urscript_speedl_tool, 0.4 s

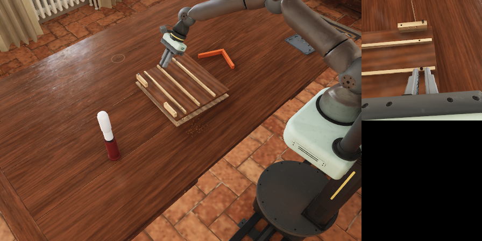R -77 890 1058, -46 82 -33, -60 -1 80, 11. Base. Camera 963, 0 77 63, 100 0 0

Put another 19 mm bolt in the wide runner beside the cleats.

speedl(in_tool([0.044, 0.000, -0.078, 0.00, 0.00, 0.00]), a=5)
rq_move(229)
set_base([0.000, 0.000, 0.000])
